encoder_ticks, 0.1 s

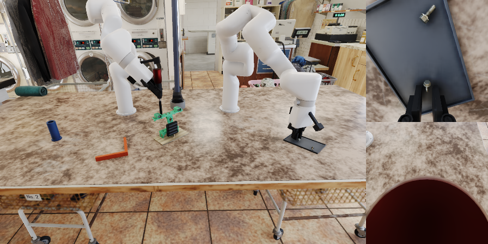R joints 24 -22 -2 144 50 51 84, 394 -76 253, 2 66 -75, 100 -4 0, 29. L joints -151 -35 119 131 47 42 -49, 434 570 28, -1 0 -100, 29 -96 0, 14. Camera 1271 55 525, -89 -2 -45, 0 100 -3
2326,1802,2020,3683,2617,2625,3000,29,335,1655,3400,3535,2588,2527,1490,14

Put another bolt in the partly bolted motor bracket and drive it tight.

2326,1802,2021,3685,2616,2622,3000,0,333,1653,3402,3535,2589,2526,1490,0
